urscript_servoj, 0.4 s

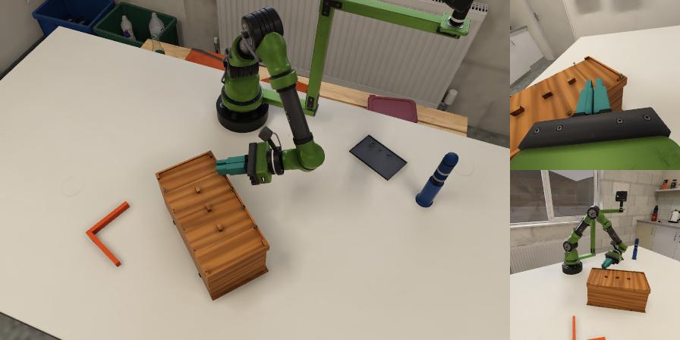R joints -35 33 14 113 -104 122 -70, 335 83 172, 30 -92 -26, -95 -32 0, 6. Camera 871 370 1014, -54 -20 -82, -36 93 1
servoj([-0.6101, 0.5704, 0.2423, 1.9642, -1.8207, 2.1315, -1.2174])
rq_move(239)

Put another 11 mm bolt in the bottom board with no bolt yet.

servoj([-0.6113, 0.5699, 0.2457, 1.9712, -1.8175, 2.1317, -1.2100])
rq_move(255)
